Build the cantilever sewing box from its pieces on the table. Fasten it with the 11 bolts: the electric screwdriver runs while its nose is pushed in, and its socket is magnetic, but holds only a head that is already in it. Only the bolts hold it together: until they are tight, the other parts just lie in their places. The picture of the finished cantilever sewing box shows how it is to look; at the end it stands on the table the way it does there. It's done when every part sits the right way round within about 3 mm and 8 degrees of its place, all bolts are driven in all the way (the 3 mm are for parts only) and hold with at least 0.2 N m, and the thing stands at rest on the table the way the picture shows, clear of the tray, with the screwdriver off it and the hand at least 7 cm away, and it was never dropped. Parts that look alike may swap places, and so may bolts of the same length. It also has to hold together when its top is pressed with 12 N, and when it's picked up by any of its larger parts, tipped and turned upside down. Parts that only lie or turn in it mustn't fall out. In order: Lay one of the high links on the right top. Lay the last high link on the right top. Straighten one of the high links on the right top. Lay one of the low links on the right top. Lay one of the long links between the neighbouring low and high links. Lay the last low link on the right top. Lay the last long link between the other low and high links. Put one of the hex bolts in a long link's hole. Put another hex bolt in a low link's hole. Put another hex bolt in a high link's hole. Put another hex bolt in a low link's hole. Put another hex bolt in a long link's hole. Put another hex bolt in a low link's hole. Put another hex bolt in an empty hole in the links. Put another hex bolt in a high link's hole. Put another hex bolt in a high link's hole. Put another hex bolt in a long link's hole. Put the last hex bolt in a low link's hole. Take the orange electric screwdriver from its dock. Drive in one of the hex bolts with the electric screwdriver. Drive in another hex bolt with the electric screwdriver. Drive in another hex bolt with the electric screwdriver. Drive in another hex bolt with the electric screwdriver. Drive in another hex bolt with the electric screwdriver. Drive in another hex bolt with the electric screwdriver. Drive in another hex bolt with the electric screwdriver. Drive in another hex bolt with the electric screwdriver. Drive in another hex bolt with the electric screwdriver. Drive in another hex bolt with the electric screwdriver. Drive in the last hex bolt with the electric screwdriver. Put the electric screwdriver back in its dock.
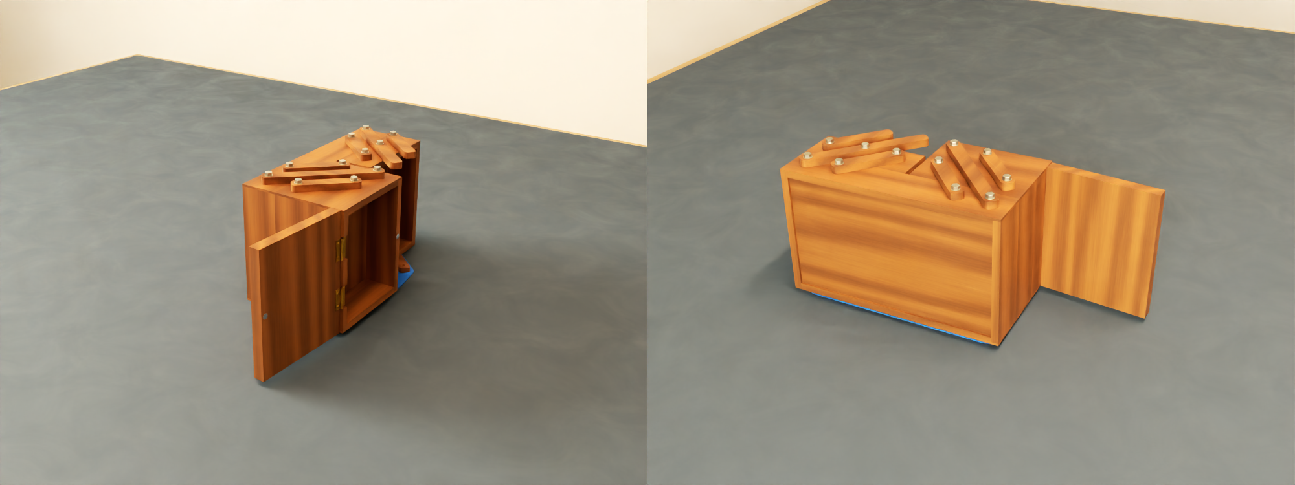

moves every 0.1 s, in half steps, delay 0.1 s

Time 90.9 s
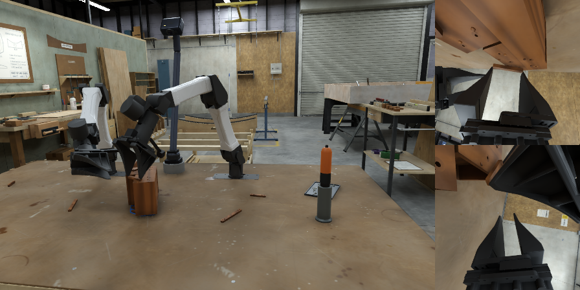C512 R418568476547528416529406484025 L435576480469582452584500446056

L551464467507462493500
L565468432500446498500
L583482405496432502500
L602498397491422505500
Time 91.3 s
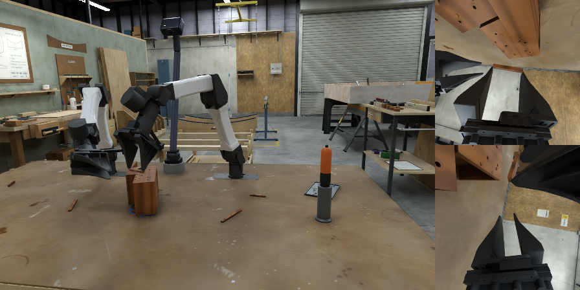C512 R418568476547528416529406484025 L440569474475581446591501459056

L613514406487416509500
L619538431487416509500
L621568457487418507500
L622588487489422505500
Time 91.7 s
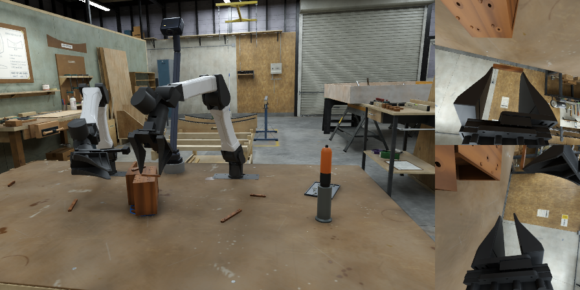C512 R418568476547528416529406484025 L458578463498580440600500497056

L616584501486426505500
L604572504482436504500
L590568502482444504500
L576578503486456501500
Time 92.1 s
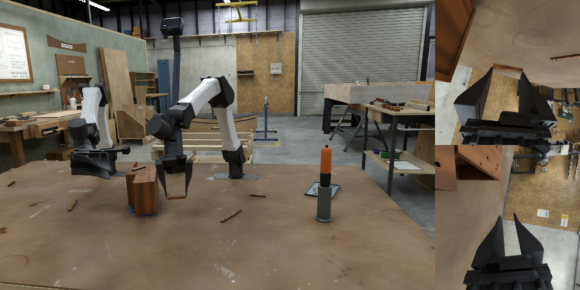C512 R418568476547528416529406484025 L472592468515580443598497521056

L562588506492464497500
L544580504496474498500
L526566500496482498500
L516554496
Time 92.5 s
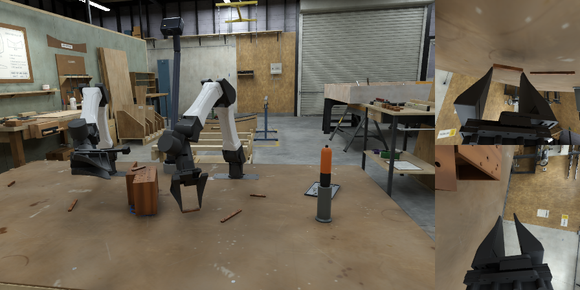C512 R418568476547528416529406484025 L479603470523580445594495533056

L512546497498492498500
L512536499
L512528499500494498500
hold
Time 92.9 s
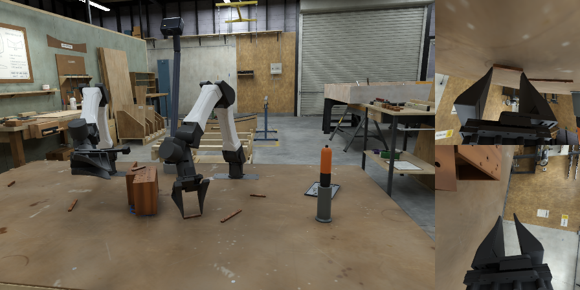C512 R418568476547528416529406484025 L480606470524580445594496534056

L512524499
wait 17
L510516501500496498500
L504498498498498500500
L498486498496500502514
L498484498
hold
